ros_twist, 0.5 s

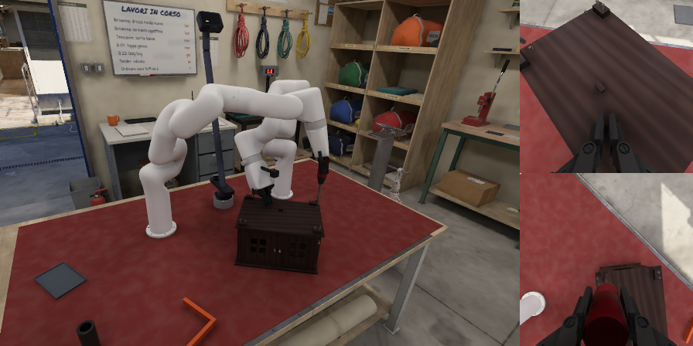R 460 182 360, 22 22 -95, 70 -72 0, 36. L 347 19 204, 58 10 -81, 17 -99 0, 7. Camera 1110 -556 762, -74 52 -42, 55 83 5

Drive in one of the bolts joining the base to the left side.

right_twist: {linear: {x: -0.056, y: 0.016, z: 0.019}, angular: {x: 0.00, y: 0.00, z: 0.00}}
right_gripper: {position: 0.027}
left_twist: {linear: {x: 0.000, y: 0.000, z: 0.000}, angular: {x: 0.00, y: 0.00, z: 0.00}}
left_gripper: {position: 0.009}
